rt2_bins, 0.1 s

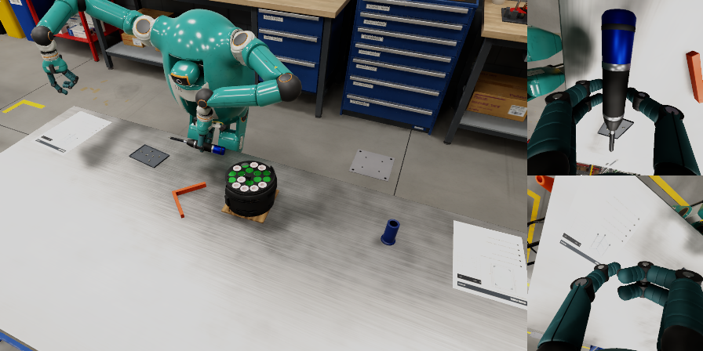R 370 -468 227, 0 0 -100, -57 82 0, 0, tips 0 0 145, 12 11 108, -12 11 109. L 321 165 98, -4 -19 -98, 97 22 -8, 28, tips 0 22 145, 12 -23 146, -12 -23 146. Base. Camera 1305 875 1007, -68 -31 -67, -41 91 -1

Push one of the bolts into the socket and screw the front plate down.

0 128 128 128 128 128 128 255 128 128 128 128 128 128 128 128 128 130 134 140 117 139 152 228 128 128 128 128 128 128 128 128 128 128 128 128
